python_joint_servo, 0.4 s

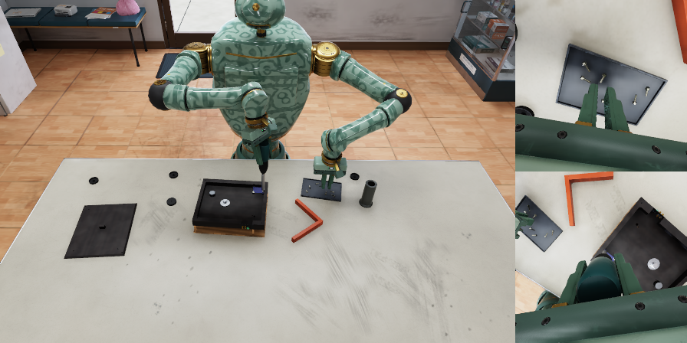R joints 106 17 -85 100 118 -101 67, 499 12 217, 17 18 -97, 73 -68 0, 37. L joints 83 55 -90 116 -136 97 30, 441 243 34, 0 0 -100, -6 -100 0, 11. Torso joints 245. Base. Camera 1406 -3 991, -74 -1 -68, -1 100 0
right.servo_j([1.851, 0.302, -1.481, 1.745, 2.054, -1.764, 1.175])
right.gripper.move(0.037)
left.servo_j([1.444, 0.964, -1.571, 2.032, -2.381, 1.693, 0.518])
left.gripper.move(0.011)
torso.move(0.245)
base.move(0.000, 0.000, 0.000)

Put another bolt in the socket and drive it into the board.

right.servo_j([1.836, 0.303, -1.487, 1.752, 2.031, -1.753, 1.176])
right.gripper.move(0.000)
